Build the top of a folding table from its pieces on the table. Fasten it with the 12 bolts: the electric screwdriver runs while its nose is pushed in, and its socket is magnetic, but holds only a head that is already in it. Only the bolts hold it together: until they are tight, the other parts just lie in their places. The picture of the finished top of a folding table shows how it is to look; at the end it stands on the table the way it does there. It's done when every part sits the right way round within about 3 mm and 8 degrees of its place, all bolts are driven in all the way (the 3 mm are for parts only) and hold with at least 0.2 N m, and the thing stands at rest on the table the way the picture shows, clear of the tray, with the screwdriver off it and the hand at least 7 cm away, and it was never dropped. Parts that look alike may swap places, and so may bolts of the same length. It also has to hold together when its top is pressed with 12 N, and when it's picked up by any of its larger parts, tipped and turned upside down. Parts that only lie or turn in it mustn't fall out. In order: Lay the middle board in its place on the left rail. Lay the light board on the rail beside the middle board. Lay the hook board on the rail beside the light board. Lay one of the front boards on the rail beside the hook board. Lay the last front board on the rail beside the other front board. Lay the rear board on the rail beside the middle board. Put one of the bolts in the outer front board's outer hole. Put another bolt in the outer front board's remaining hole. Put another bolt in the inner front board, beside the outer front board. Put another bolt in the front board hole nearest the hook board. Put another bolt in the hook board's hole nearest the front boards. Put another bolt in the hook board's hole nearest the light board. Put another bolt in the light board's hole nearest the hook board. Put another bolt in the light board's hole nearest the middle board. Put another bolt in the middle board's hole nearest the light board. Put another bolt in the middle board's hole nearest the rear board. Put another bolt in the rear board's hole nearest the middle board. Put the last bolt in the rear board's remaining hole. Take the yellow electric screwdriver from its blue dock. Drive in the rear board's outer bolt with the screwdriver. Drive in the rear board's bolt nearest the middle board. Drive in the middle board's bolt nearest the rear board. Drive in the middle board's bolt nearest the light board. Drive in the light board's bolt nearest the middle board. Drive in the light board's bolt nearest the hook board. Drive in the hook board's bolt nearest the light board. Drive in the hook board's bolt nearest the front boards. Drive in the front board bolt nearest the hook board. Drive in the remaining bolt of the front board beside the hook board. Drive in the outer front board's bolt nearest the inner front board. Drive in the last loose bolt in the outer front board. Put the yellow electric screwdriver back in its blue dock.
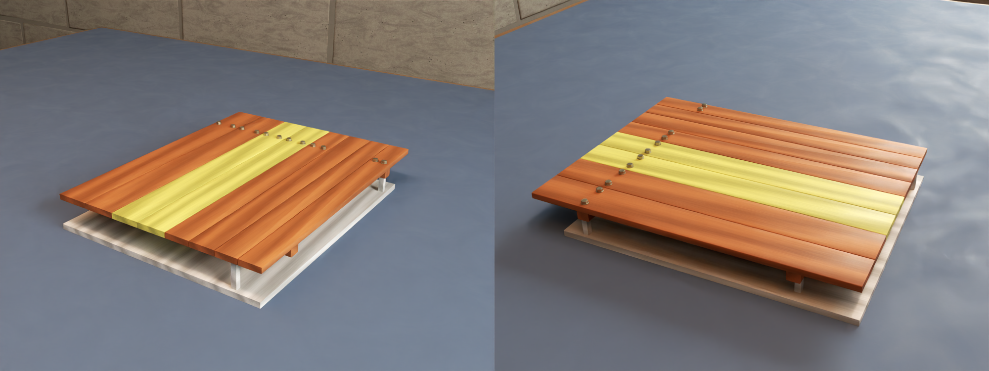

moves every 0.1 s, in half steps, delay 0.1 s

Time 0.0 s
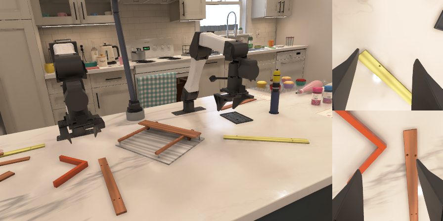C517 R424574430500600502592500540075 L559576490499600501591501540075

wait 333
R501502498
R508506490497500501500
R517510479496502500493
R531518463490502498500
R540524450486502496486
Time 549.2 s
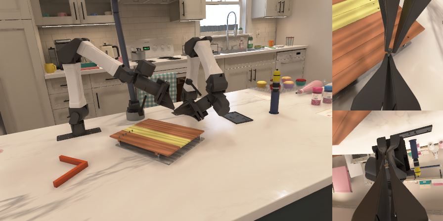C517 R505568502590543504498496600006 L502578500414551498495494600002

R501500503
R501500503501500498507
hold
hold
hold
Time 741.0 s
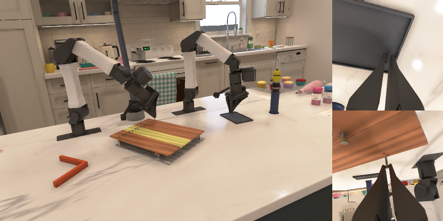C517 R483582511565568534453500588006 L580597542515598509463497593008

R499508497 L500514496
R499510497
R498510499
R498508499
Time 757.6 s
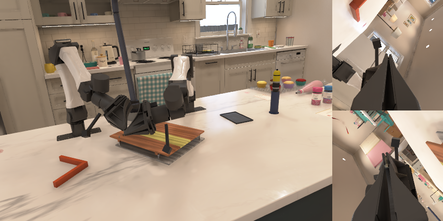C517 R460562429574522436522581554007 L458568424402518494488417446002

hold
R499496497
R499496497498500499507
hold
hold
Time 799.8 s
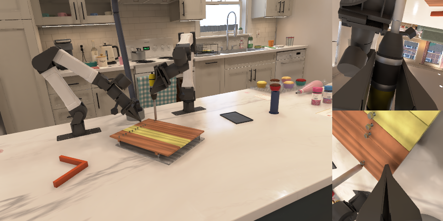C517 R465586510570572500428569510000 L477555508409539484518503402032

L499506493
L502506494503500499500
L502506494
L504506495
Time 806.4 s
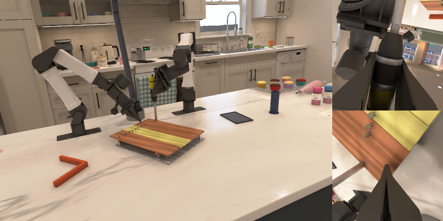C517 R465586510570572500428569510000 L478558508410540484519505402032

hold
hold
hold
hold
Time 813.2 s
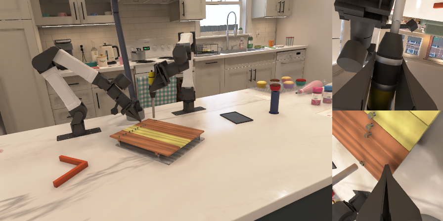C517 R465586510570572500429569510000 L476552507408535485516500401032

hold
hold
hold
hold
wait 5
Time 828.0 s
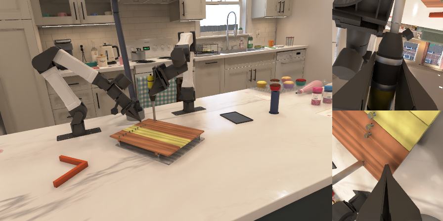C517 R465586510570572500429569510000 L476557506410540484519504402032

L529576525531488478500
L529578525
L529578525
L529578523
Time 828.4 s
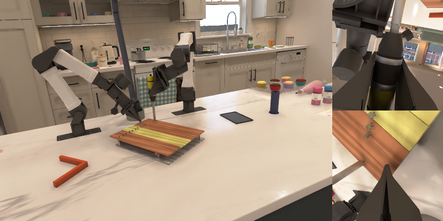C517 R465586510570572500429569510000 L476557506410540484519504402032

hold
hold
hold
L529578525
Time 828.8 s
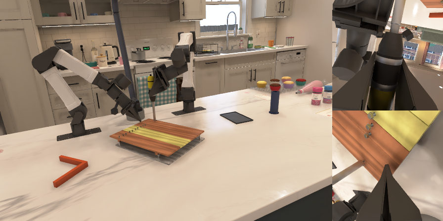C517 R465586510570572500429569510000 L476557506410540484519504402032

hold
hold
hold
L528578522
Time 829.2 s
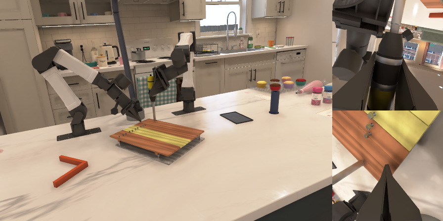C517 R465586510570572500429569510000 L476557506410540484519504402032

hold
L530580521
hold
hold
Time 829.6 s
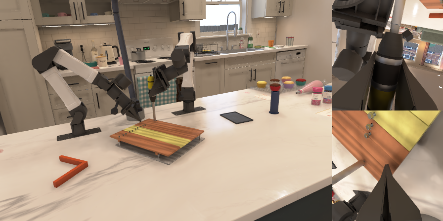C517 R465586510570572500429569510000 L476558505410540484519504402032

hold
L528580522
hold
hold
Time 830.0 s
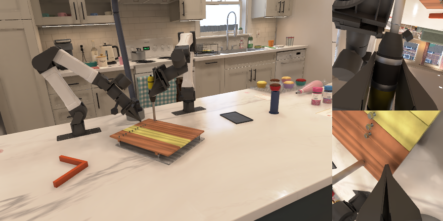C517 R465586510570572500429569510000 L476558506410540484519504402032

hold
hold
hold
L528580520
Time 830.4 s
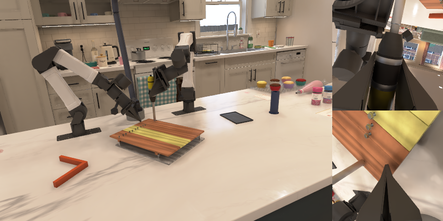C517 R465586510570572500429569510000 L476558506410540484519504402032

hold
hold
L529578523
hold
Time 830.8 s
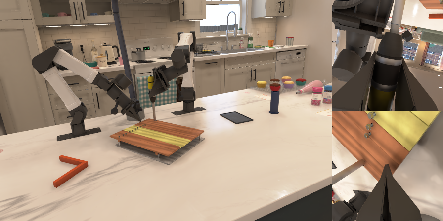C517 R465586510570572500429569510000 L476558505410540484519504402032

L529580523
hold
L529580523
hold
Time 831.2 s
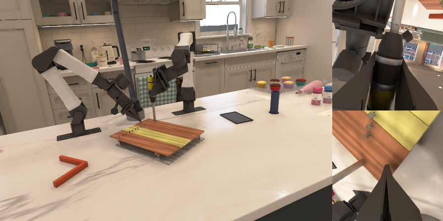C517 R465586510570572500429569510000 L476558505410540484519504402032

L529580523
hold
hold
hold
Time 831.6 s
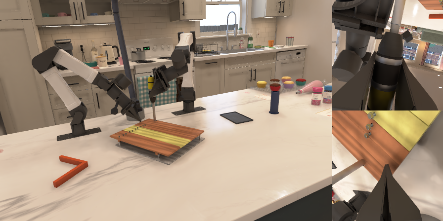C517 R465586510570572500429569510000 L476558505410540484519504402032

hold
hold
hold
hold
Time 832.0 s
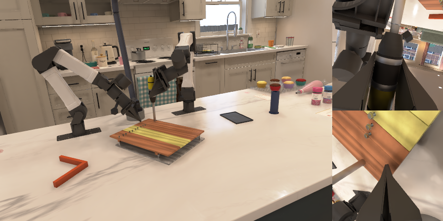C517 R465586510570572500429569510000 L476558505410540484519505402032

hold
hold
hold
hold
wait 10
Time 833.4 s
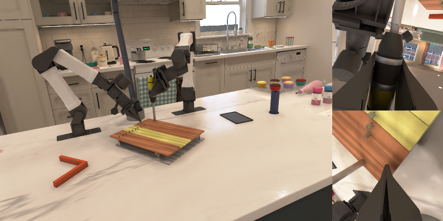C517 R465586510570572500429569510000 L476558505410540484519505402032

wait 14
L528574520
L526568520526490478500
L524558516523490481500
L519548512518492484500
L517536507514492488500
L512526503510494491500
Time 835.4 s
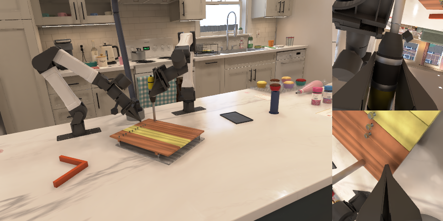C517 R465586510570572500429569510000 L476558506410540485518504402032

L506516502505498493500
L503506497502498496500
L498494495496500498500
L494484493492502503500
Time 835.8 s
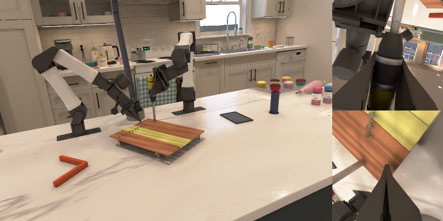C517 R465586510570572500429569510000 L476557506409539485519504402032

L490472492487504505500
L487460490484506508500
L485450489478508510500
L482440490475510513500
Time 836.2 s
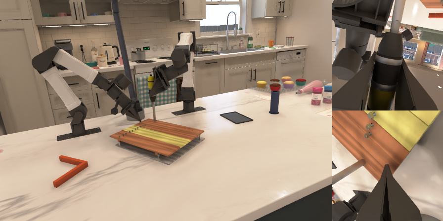C517 R465586510570572500429569510000 L476556505409539484519504402032

L480434490474512515500
L479432489
hold
L480436492474512515500
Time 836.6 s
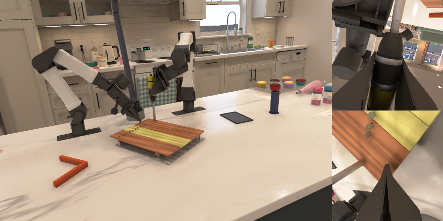C517 R465586510570572500429569510000 L476556505409538484519504402032

L484450496
hold
hold
hold
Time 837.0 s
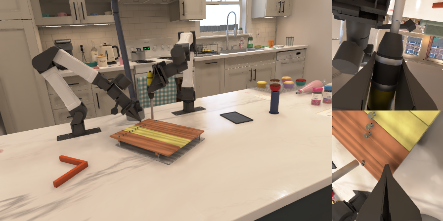C517 R465586510570572500429569510000 L474552505408535485516500401032

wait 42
L488464493
L483464489486508507500
L477466482489510506500
L472466473491510505500
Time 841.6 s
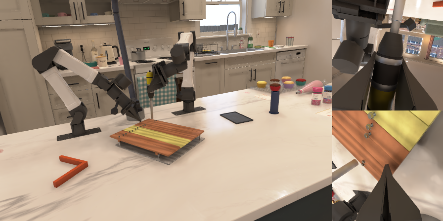C517 R465586510570572500429569510000 L474552504408535485516499401032

L467470465492510503500
L460472460495510502500
L462478460495510502500
L469482465494508504500
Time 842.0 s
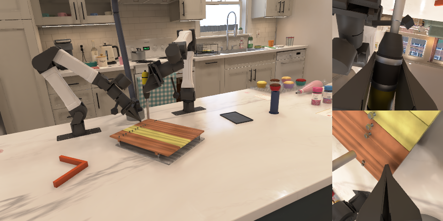C517 R465586510570572500429569510000 L469551498408537489512500401032

L478484476494508504500
L483484484
L486482488
L489480491
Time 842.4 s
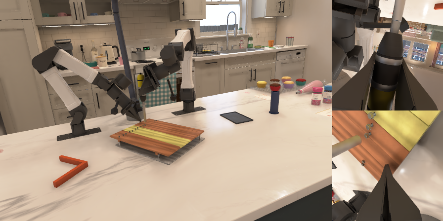C517 R465586510570572500429569510000 L465553494408539493509502400032

L490478494
hold
hold
hold
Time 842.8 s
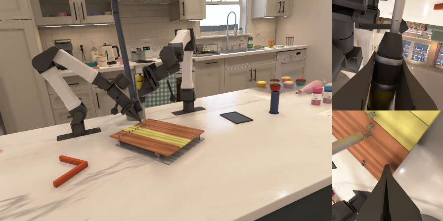C517 R465586510570572500429569510000 L465553493408539493509502400032

hold
hold
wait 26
L493474497490504509500
L493472495
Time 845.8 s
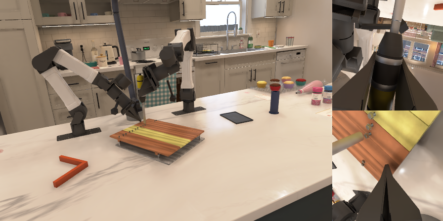C517 R465586510570572500429569510000 L465553493408539492509502400032

L492472499490504509500
L493476501
L495482502492504508500
L497490501496502505500
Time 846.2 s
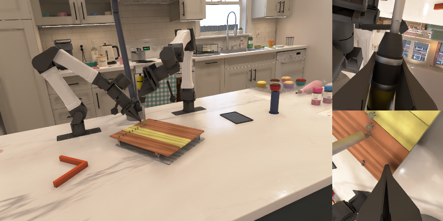C517 R465586510570572500429569510000 L465554493408538492510502400032

L497492501498502504500
L497496503499500502500
L496498505500500500500
L498500504
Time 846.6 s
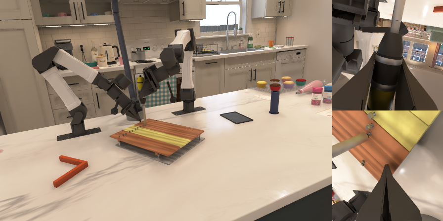C517 R465586510570572500429569510000 L465555494408539492510503401032

L496502500
L494504498
L498504495
L501504492502500501500
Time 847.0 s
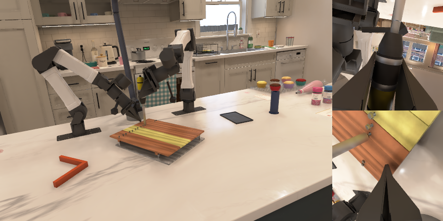C517 R465586510570572500429569510000 L465555494408539492510503401032

L502502494
L505500498
L506498500
L507498505500500500500
